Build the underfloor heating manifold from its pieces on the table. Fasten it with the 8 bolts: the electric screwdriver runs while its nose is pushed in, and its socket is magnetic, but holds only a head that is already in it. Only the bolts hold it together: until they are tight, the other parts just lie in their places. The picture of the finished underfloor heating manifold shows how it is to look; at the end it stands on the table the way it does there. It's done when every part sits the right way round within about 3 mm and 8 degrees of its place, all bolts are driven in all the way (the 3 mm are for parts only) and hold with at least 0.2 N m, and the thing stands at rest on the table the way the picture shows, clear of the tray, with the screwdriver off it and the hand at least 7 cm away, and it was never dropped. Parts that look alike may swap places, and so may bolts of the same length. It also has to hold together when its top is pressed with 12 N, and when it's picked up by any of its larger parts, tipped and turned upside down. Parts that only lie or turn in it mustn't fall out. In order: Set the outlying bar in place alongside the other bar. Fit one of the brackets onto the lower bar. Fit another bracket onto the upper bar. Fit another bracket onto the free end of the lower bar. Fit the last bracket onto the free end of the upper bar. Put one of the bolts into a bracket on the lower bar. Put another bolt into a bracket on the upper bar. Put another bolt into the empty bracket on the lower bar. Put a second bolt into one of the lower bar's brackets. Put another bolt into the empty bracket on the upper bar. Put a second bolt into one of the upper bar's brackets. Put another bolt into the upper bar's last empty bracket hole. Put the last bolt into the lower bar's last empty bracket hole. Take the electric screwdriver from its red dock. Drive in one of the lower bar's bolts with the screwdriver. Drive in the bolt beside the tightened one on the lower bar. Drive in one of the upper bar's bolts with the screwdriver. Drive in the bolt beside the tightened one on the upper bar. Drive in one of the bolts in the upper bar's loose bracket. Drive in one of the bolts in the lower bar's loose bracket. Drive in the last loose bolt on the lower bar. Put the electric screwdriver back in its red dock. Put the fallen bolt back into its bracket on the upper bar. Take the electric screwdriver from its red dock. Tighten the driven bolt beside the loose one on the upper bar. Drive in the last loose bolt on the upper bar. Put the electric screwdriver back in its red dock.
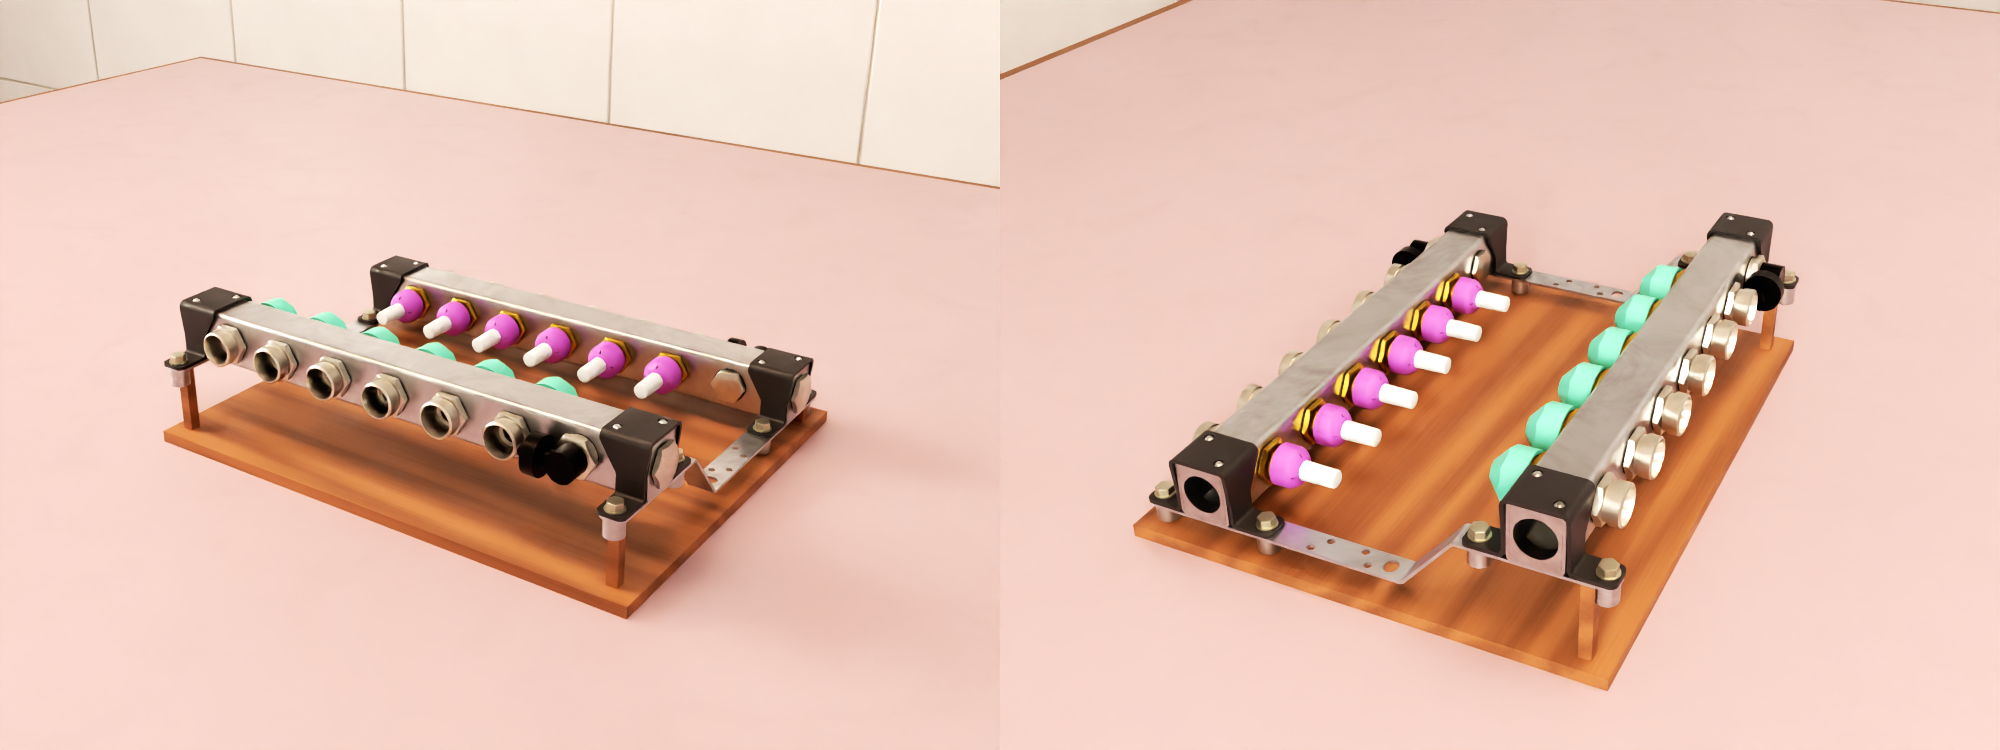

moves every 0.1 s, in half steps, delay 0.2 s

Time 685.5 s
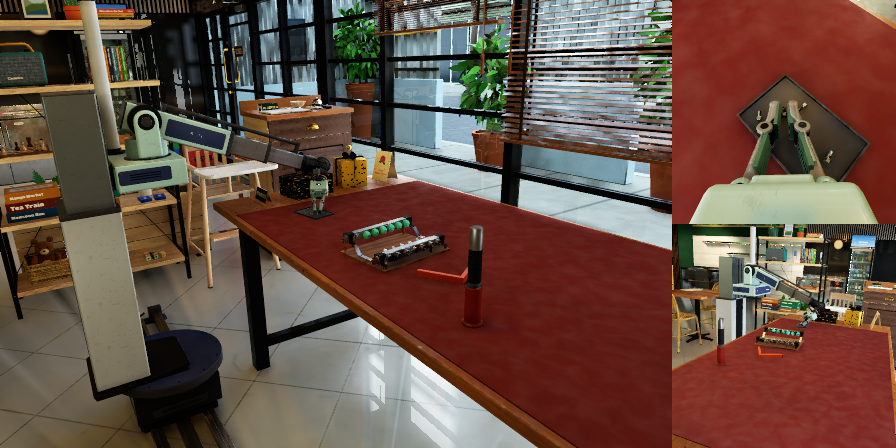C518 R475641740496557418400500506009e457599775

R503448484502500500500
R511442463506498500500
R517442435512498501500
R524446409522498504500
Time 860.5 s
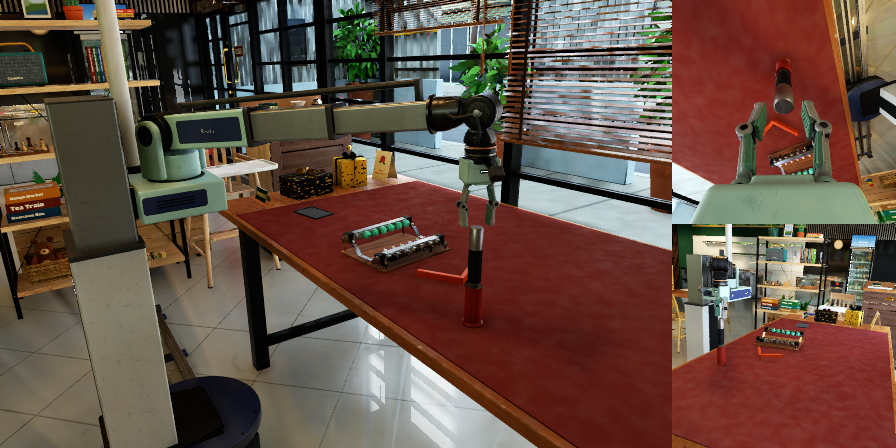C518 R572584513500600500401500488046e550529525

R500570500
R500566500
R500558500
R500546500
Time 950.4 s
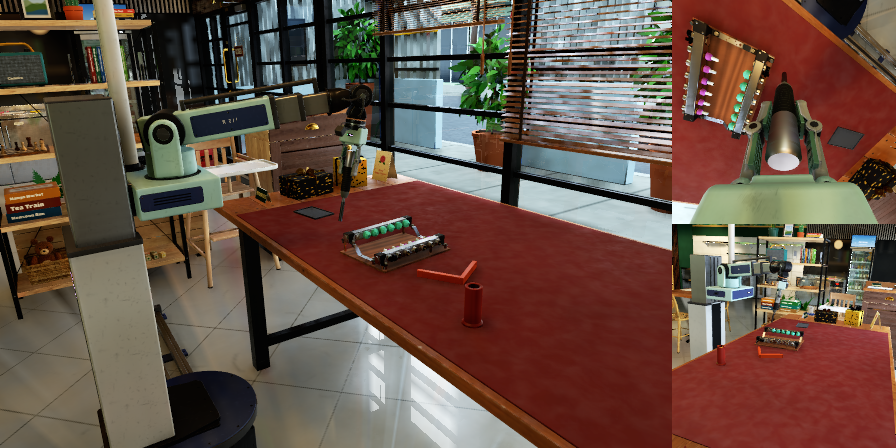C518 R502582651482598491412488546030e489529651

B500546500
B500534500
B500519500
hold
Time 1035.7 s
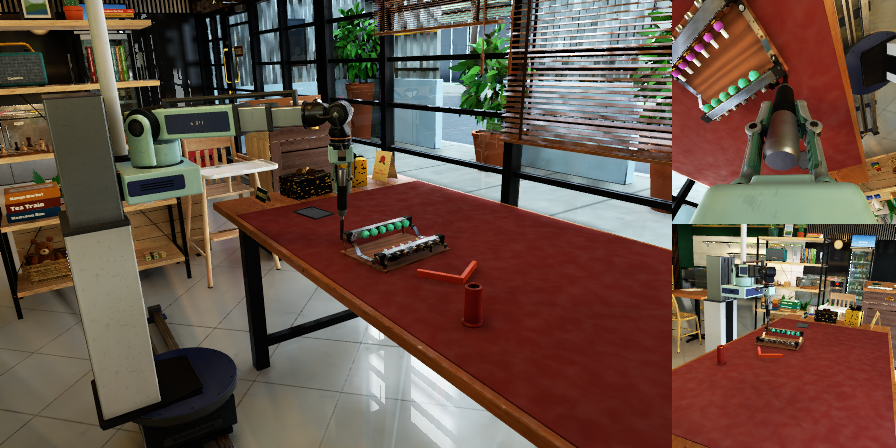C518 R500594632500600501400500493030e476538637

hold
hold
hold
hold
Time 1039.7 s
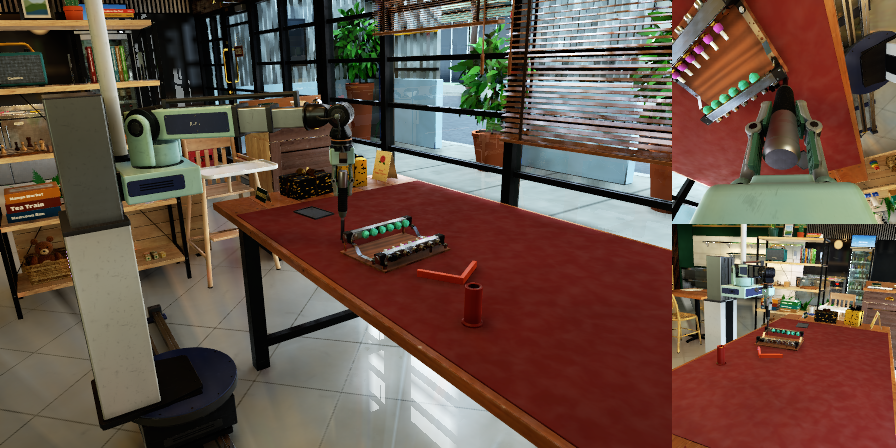C518 R500595631499600502400499492030e477539635

hold
hold
hold
hold
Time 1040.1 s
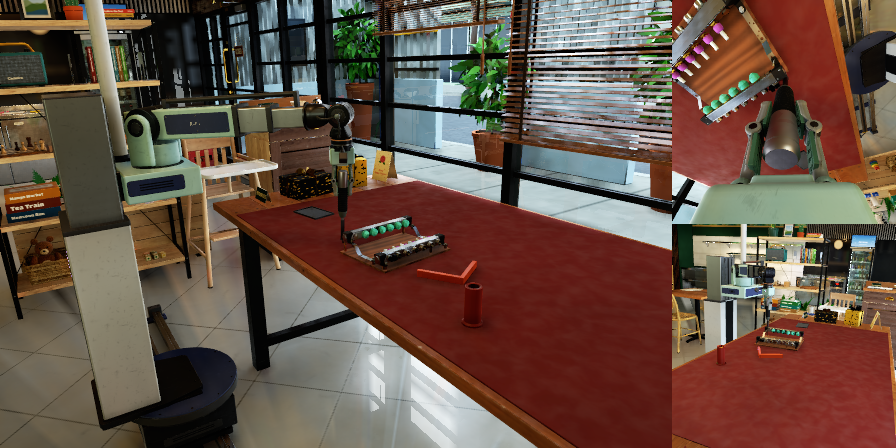C518 R500595631499600502400499492030e477539635

hold
hold
hold
hold
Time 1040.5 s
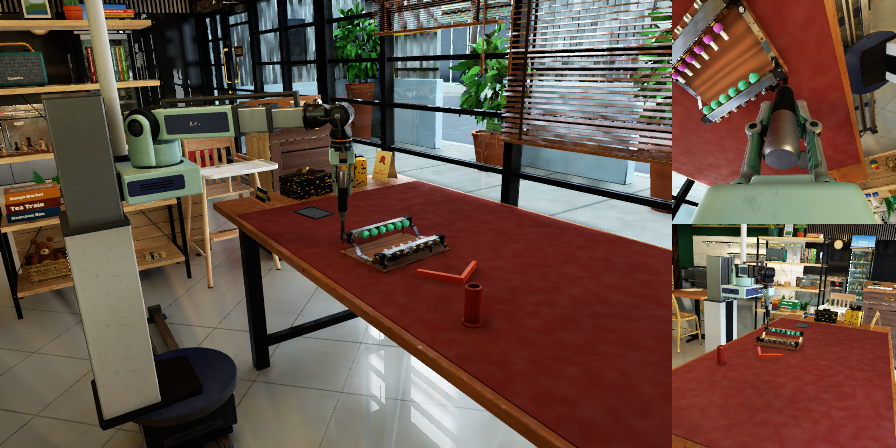C518 R500595631499600502400499492030e477539635

R504508494
R504504494
R504500494
R504498494
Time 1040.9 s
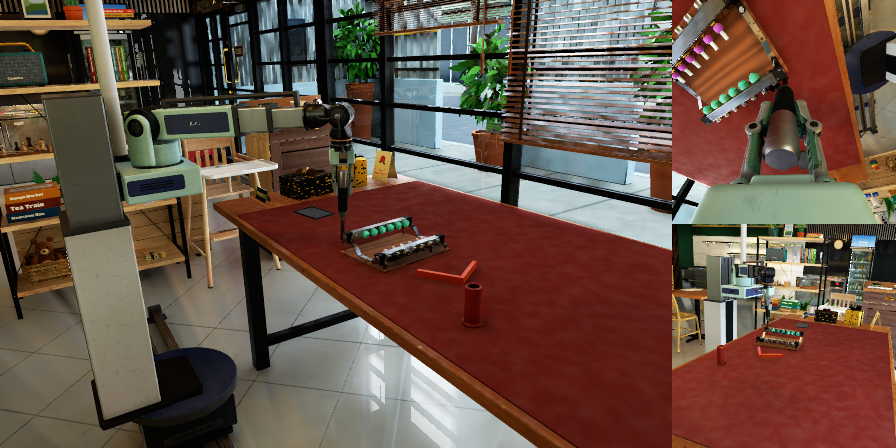C518 R500595631499600502400499492030e477539635

hold
hold
hold
hold
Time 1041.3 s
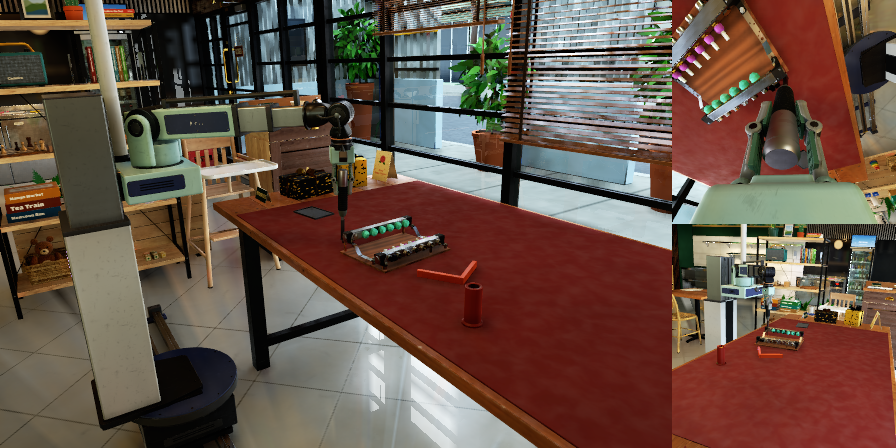C518 R500594631499600502400499493030e477538635

hold
hold
hold
hold
hold
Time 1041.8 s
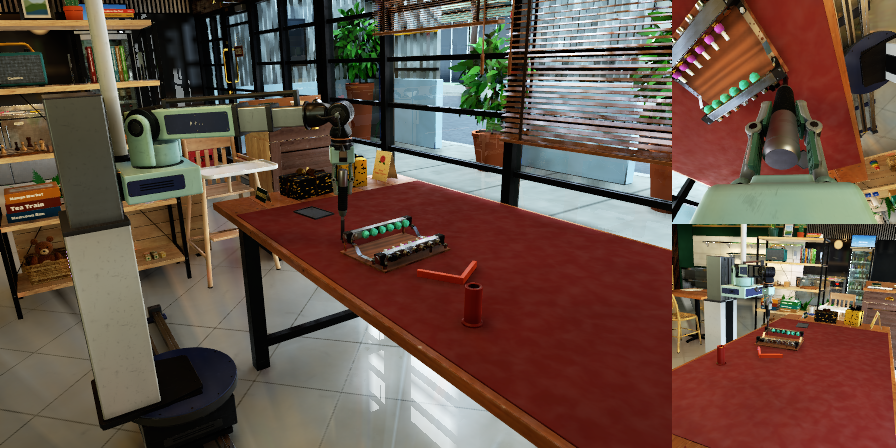C518 R500594631499600502400499493030e477538635

hold
hold
hold
hold
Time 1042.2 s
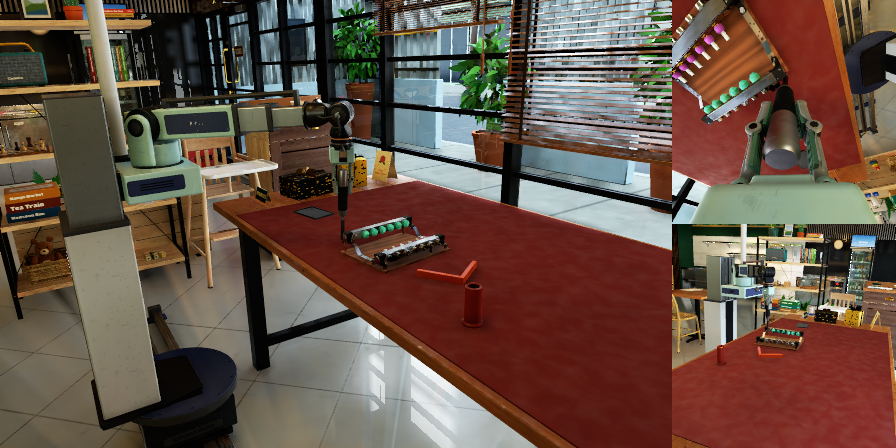C518 R500594631499600502400499493030e477538635

hold
hold
hold
hold
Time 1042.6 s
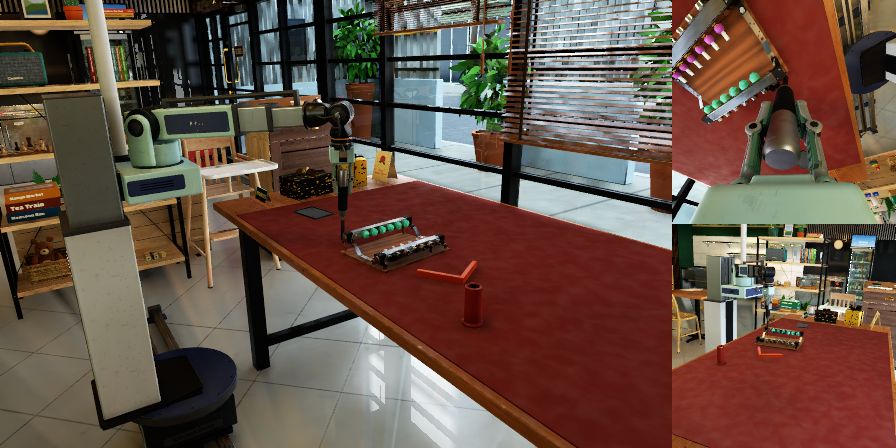C518 R500594631499600502400499493030e477538635

hold
hold
hold
hold
hold
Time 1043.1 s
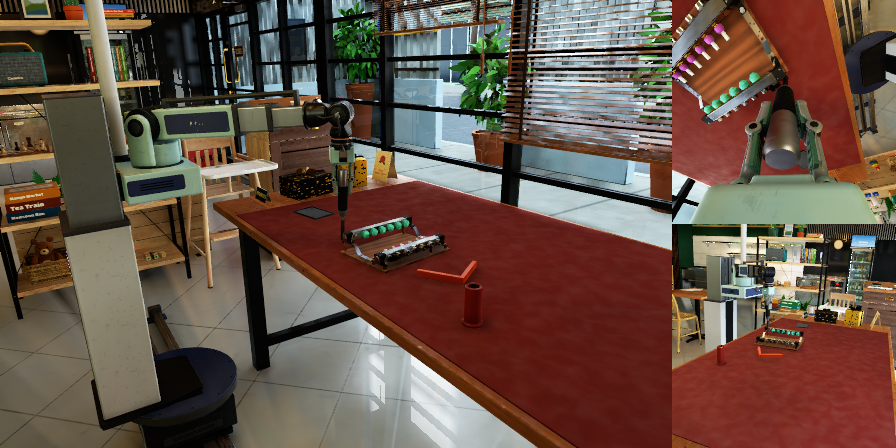C518 R500594631499600502400499493030e477538635

hold
hold
hold
hold
hold
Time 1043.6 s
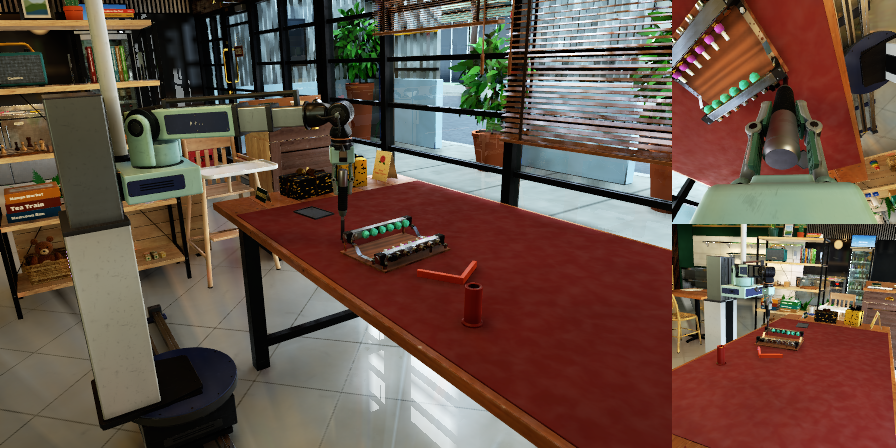C518 R500594631499600502400499493030e477538635

hold
hold
hold
hold
hold
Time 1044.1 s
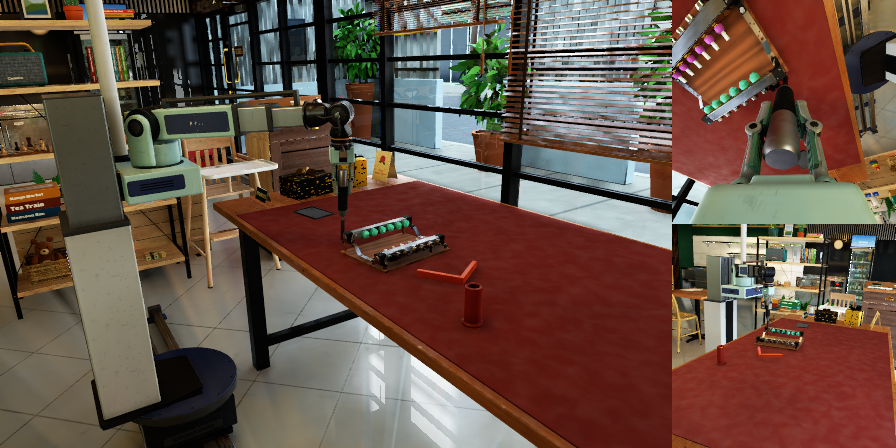C518 R500594631499600502400499493030e477538635

hold
hold
hold
hold
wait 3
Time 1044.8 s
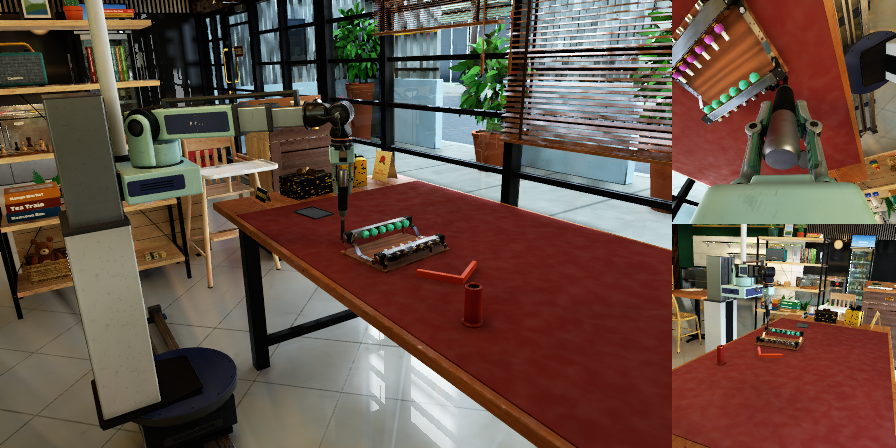C518 R500594631499600502400499493030e477538635

hold
hold
hold
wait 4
R504504494
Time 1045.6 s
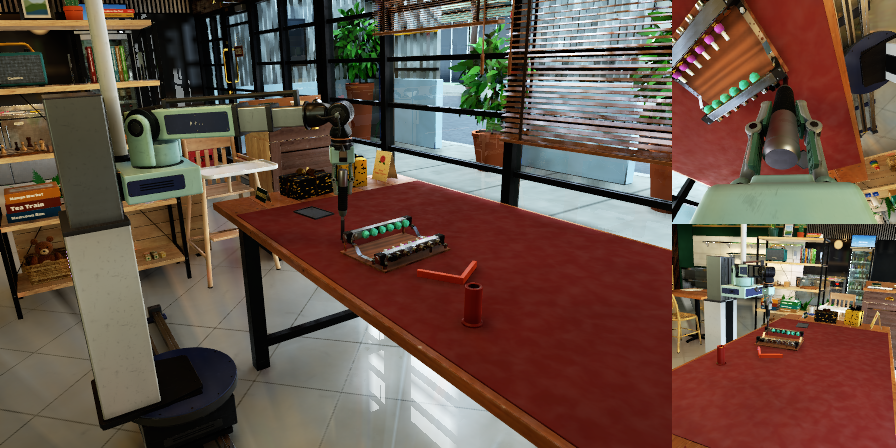C518 R500594631499600502400499493030e477538635

R507506488
R507508484
R507510482
R507510484
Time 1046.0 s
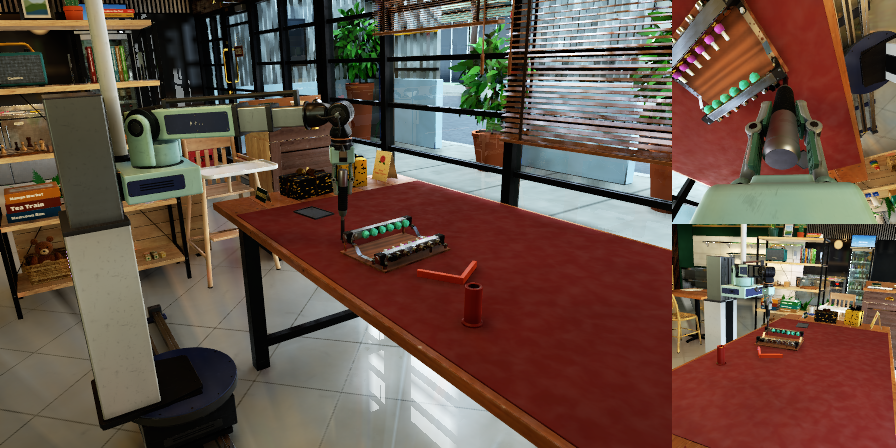C518 R500594630499600502400499493030e477538635

R507512490
R506512494
R506510494
hold
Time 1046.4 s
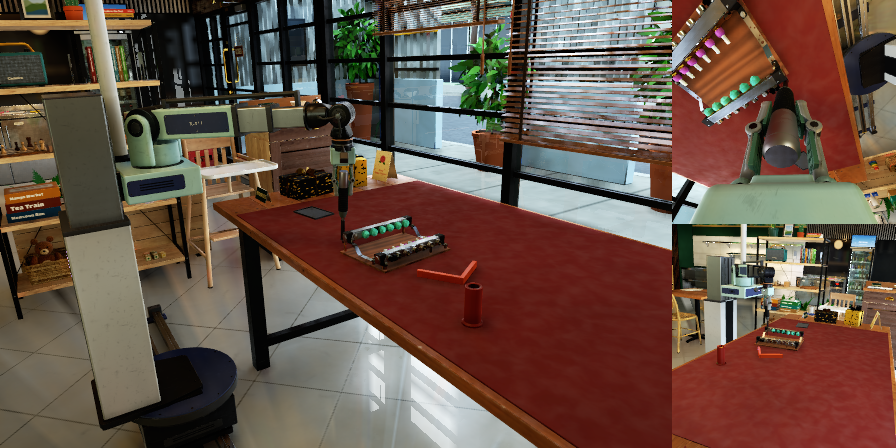C518 R501594629499600502400499492030e478538634

hold
hold
hold
hold
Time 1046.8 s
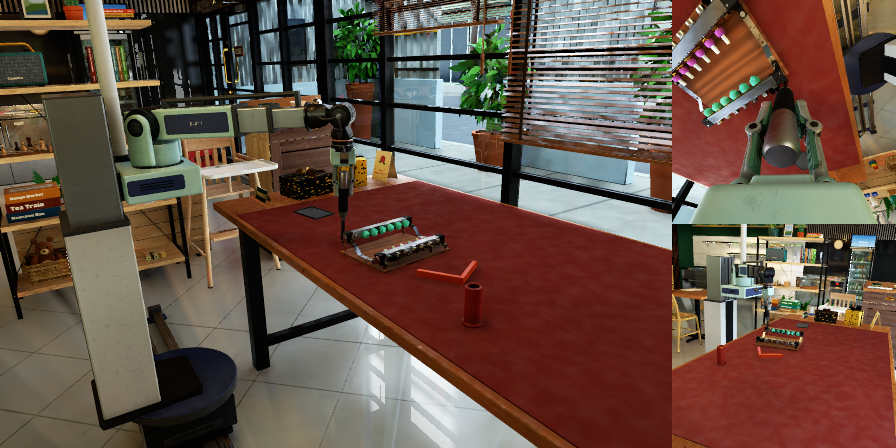C518 R501595629498600502400499492030e478539634

hold
hold
hold
hold
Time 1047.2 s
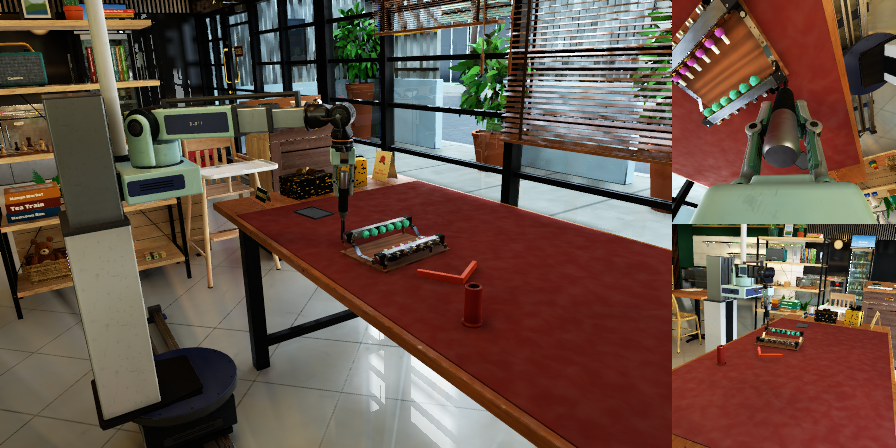C518 R501595629498600502400499492030e478539634

hold
hold
hold
hold
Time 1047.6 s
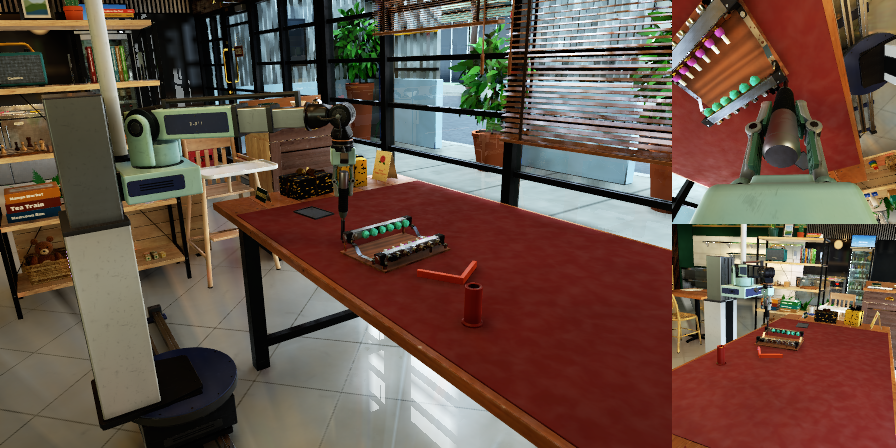C518 R501595629499600502400499492030e478539634

hold
hold
hold
hold
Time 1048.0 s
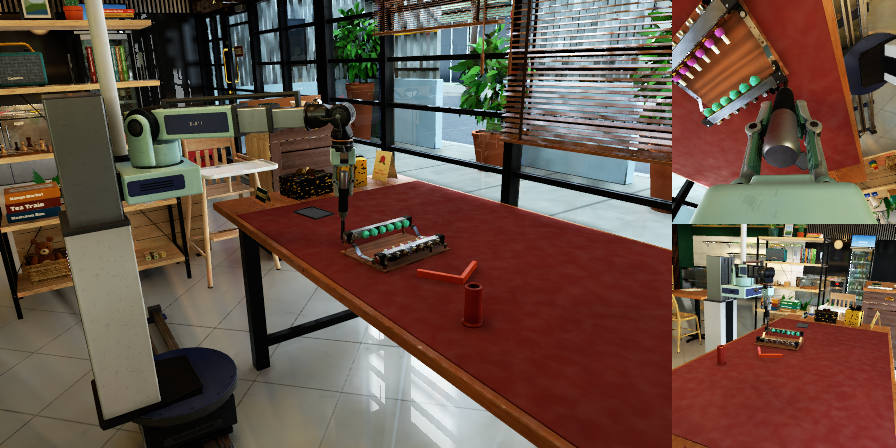C518 R501595629499600502400499492030e478539634

hold
hold
hold
hold
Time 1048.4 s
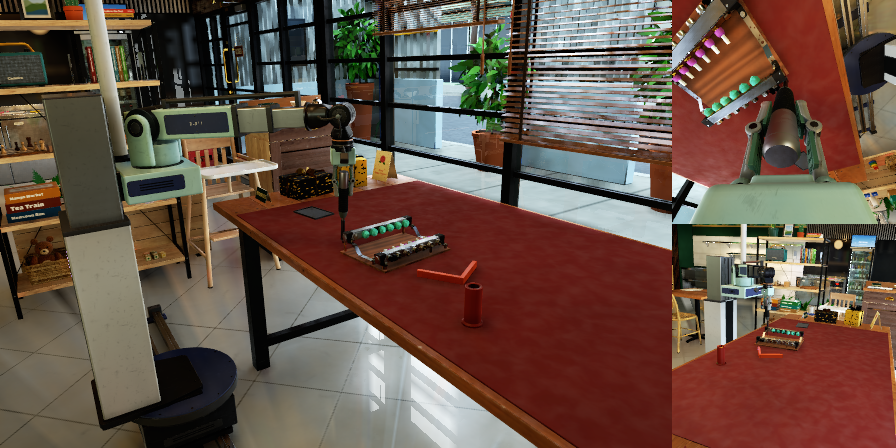C518 R501595629499600502400499492030e478539634

hold
hold
hold
hold
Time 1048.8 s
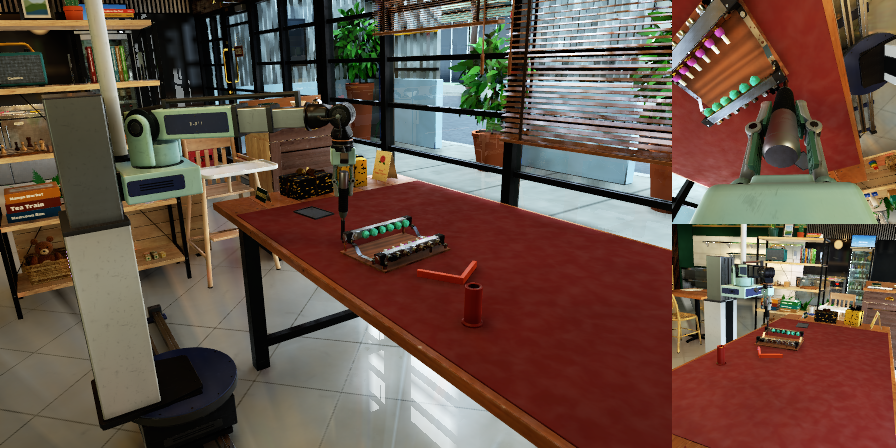C518 R501595629499600502400499492030e478539634

hold
hold
R506506494
R504502494
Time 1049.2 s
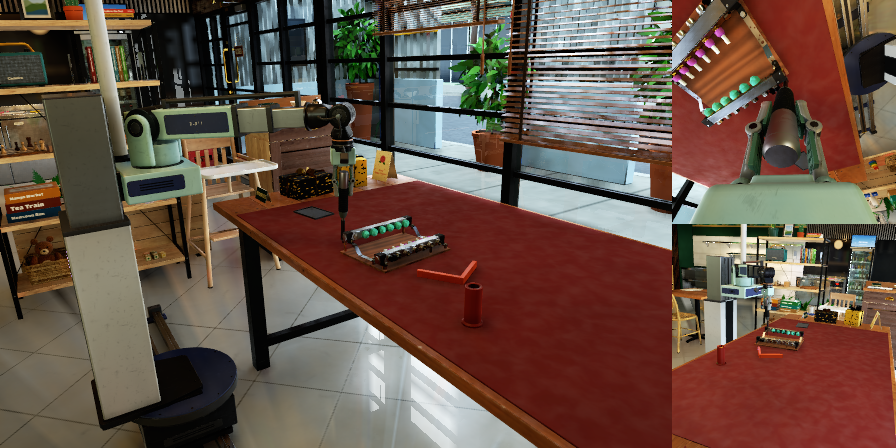C518 R501595629499600502400499492030e478539634

R504500494
R504500494
hold
hold
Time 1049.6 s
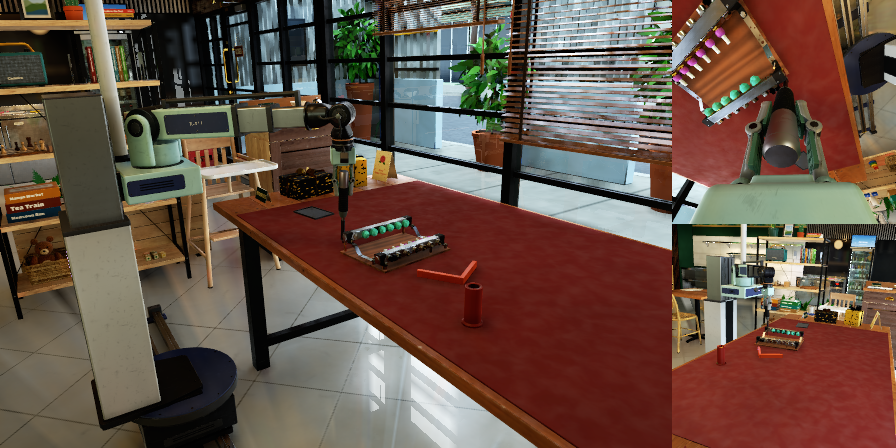C518 R501594629499600502400499492030e478538634

hold
hold
hold
hold
hold
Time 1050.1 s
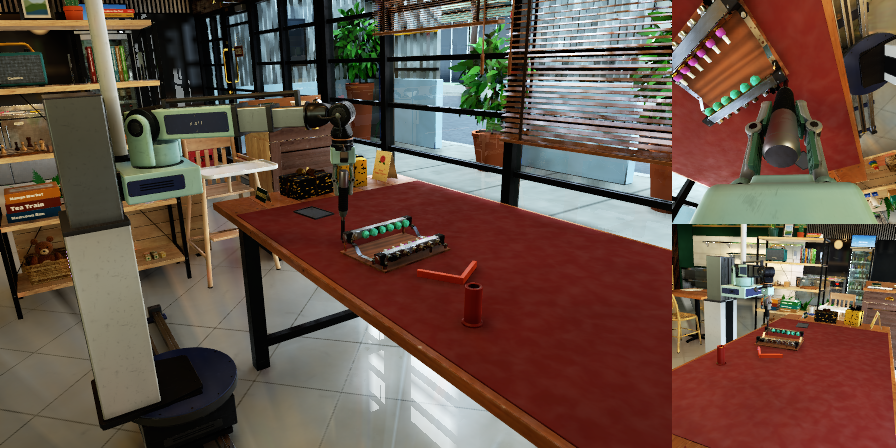C518 R501594629499600502400499492030e478538634

hold
hold
hold
hold
hold
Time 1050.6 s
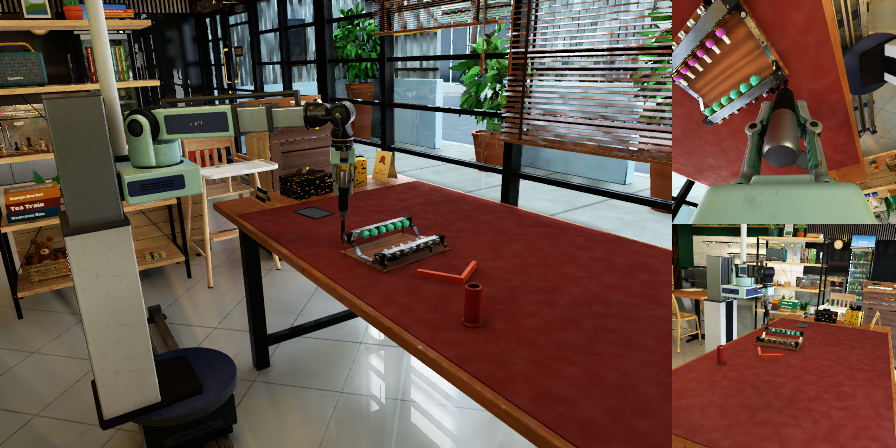C518 R501594629499600502400499492030e478538634

hold
hold
hold
hold
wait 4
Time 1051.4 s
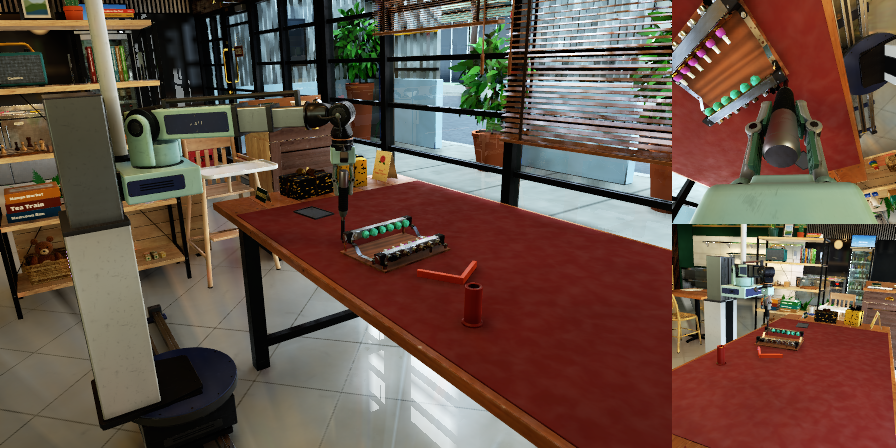C518 R501594629499600502400499492030e478538634

hold
hold
hold
hold
hold
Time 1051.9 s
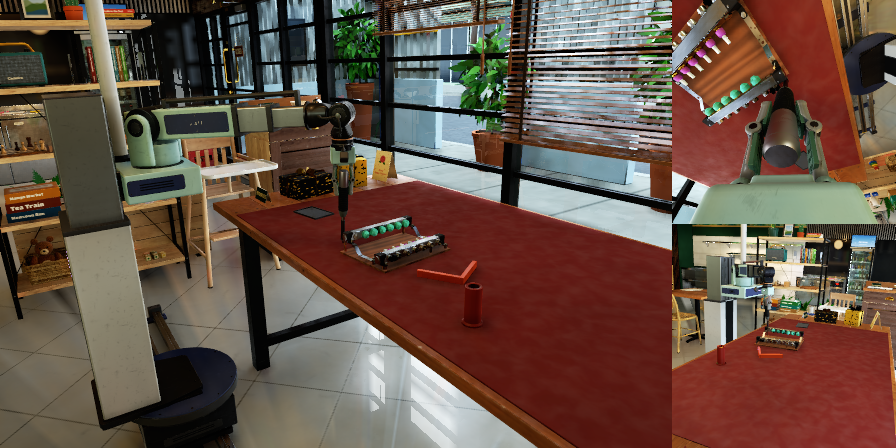C518 R501594629499600502400499492030e478538634

hold
hold
hold
hold
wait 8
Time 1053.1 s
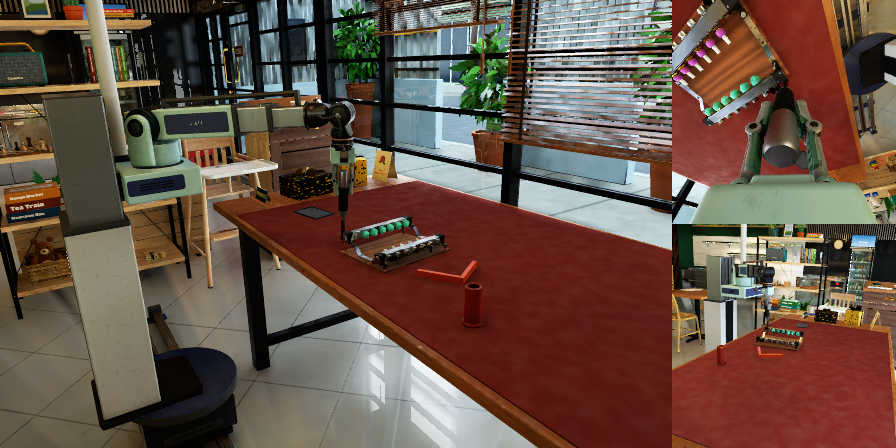C518 R501594629499600502400499492030e478538634

hold
hold
hold
hold
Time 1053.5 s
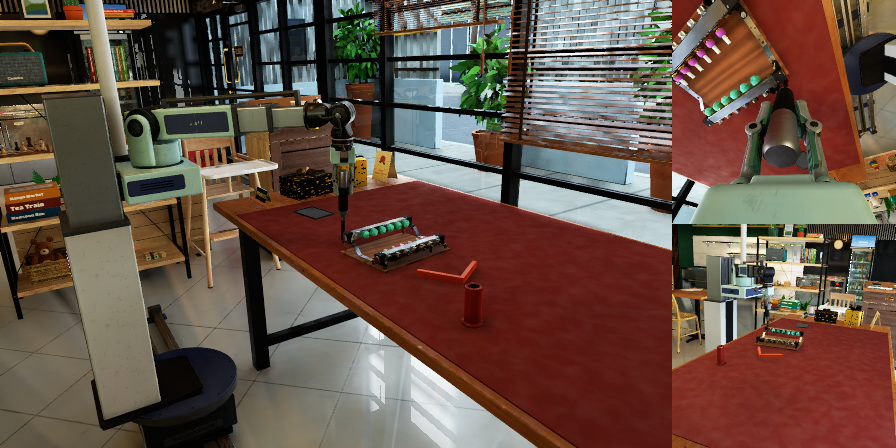C518 R501594629499600502400499492030e478538634

hold
hold
hold
hold
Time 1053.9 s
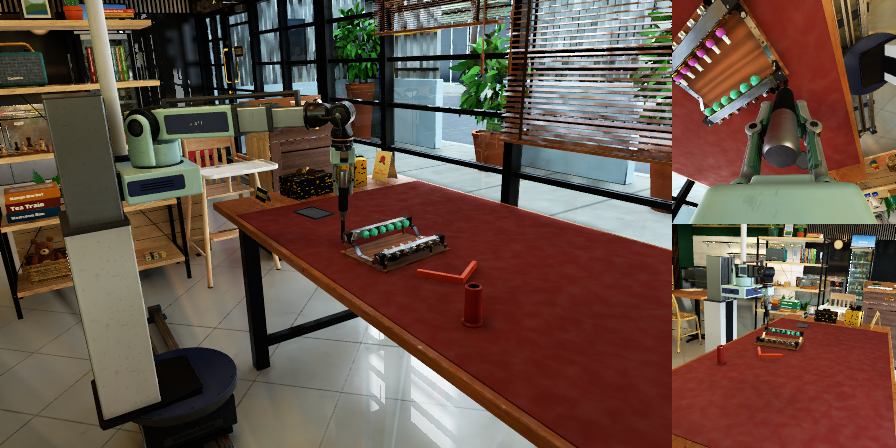C518 R501594629499600502400499492030e478538634

hold
hold
hold
hold
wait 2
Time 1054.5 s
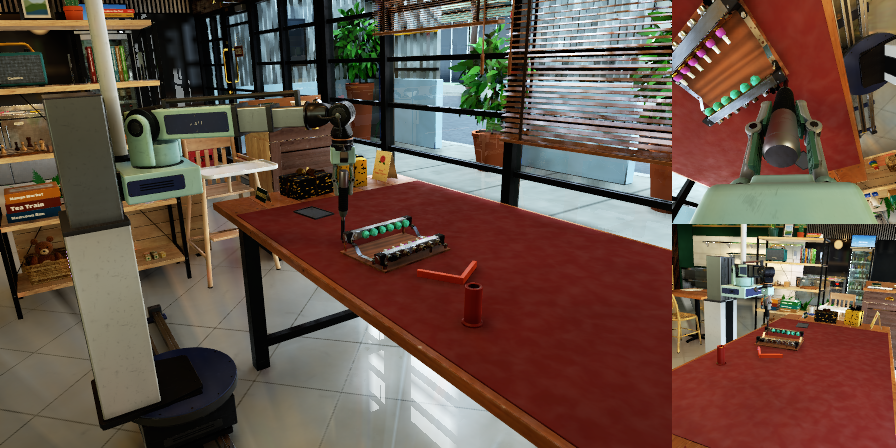C518 R501594629499600502400499492030e478538634

hold
hold
hold
hold
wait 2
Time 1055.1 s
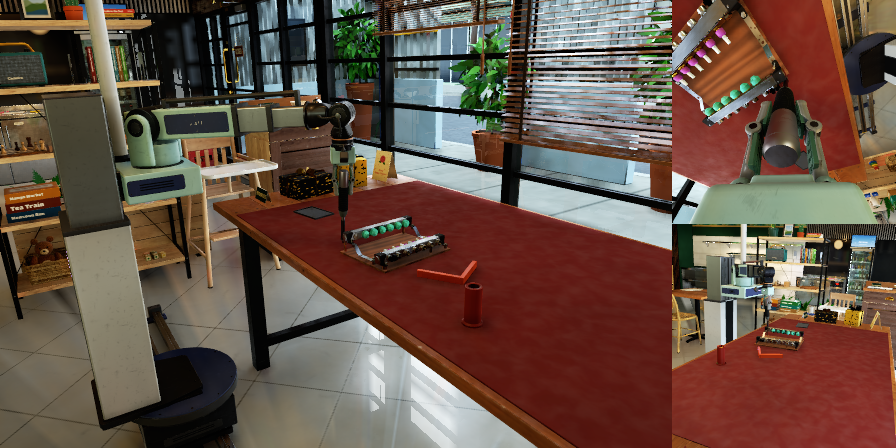C518 R501594629499600502400499492030e478538634

hold
hold
hold
hold
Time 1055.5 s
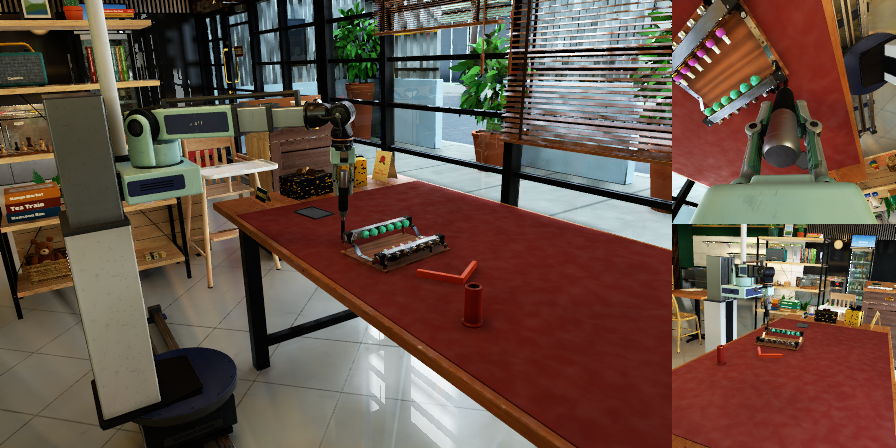C518 R501594629499600502400499492030e478538634

hold
hold
hold
hold
hold
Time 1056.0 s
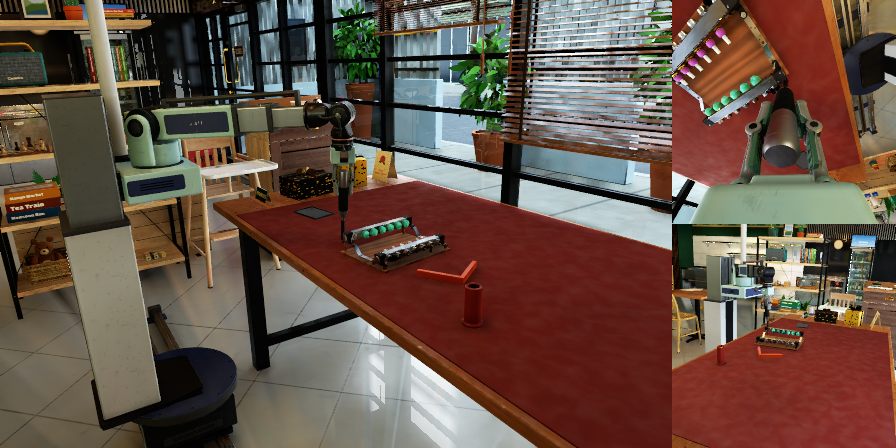C518 R501594629499600502400499492030e478538634

hold
hold
hold
hold
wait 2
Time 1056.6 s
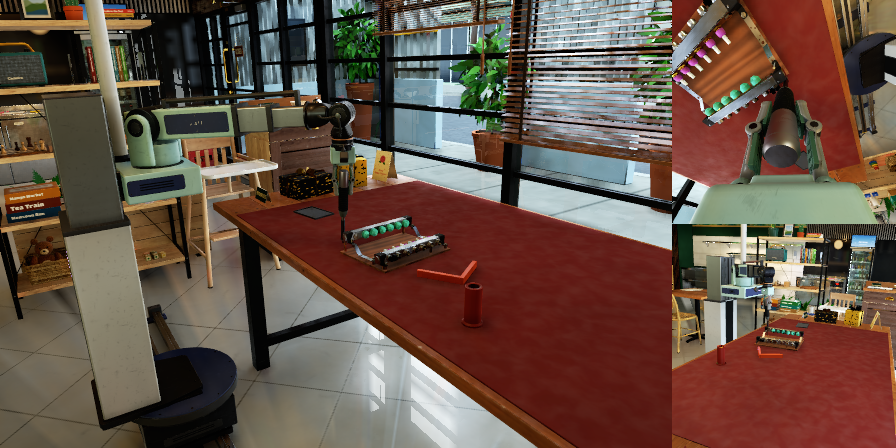C518 R501594629499600502400499492030e478538634

hold
hold
hold
hold
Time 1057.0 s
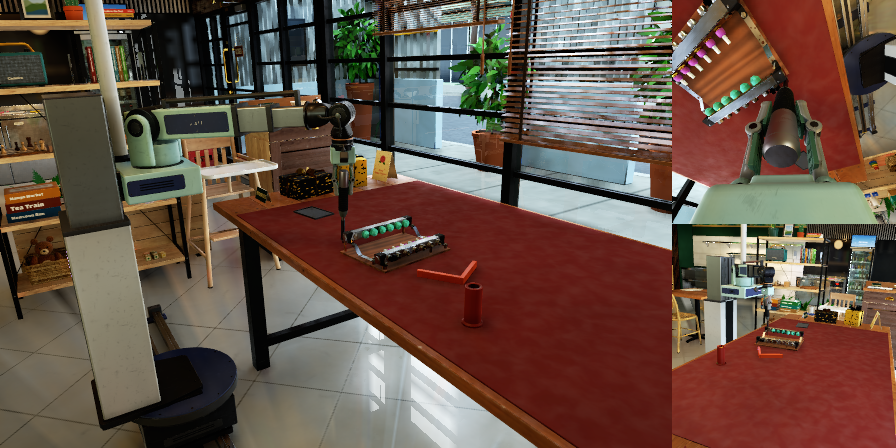C518 R501594629499600502400499492030e478538634

hold
hold
hold
hold
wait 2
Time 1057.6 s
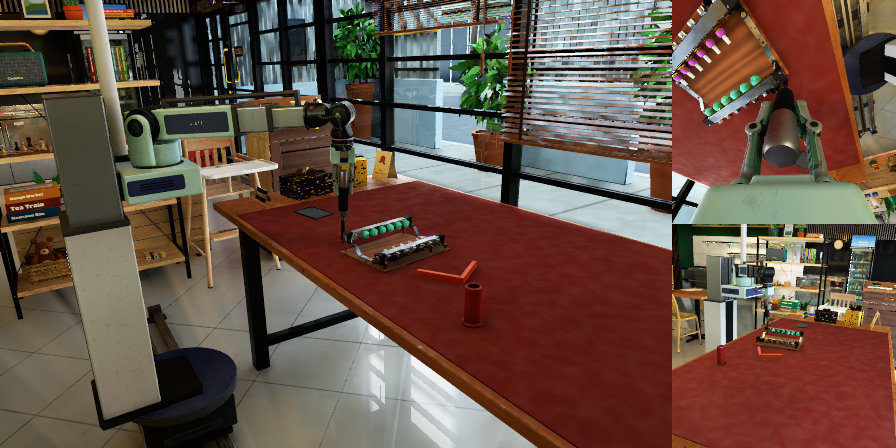C518 R501594629499600502400499492030e478538634

hold
hold
hold
hold
